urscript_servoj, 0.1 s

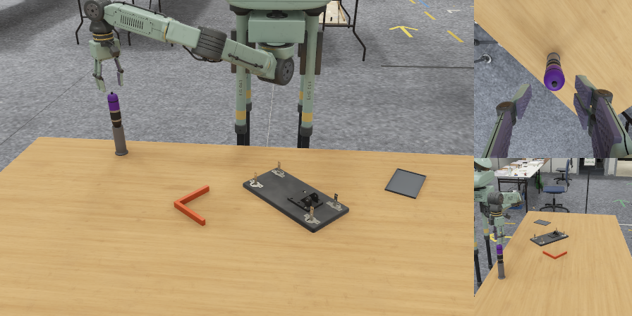R joints 33 116 87 64 -113 -103 35, 447 -551 269, -1 0 -100, 71 -71 -1, 58. Torso joints 602. Base. Camera 1823 19 788, -86 -9 -50, -10 100 -1
servoj([0.5673, 2.0237, 1.5213, 1.1252, -1.9753, -1.7976, 0.6058])
rq_move(132)
set_torso([0.602])
set_base([0.000, 0.000, 0.0000])

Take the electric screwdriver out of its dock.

servoj([0.5372, 1.9780, 1.5249, 1.1921, -1.9555, -1.7458, 0.5840])
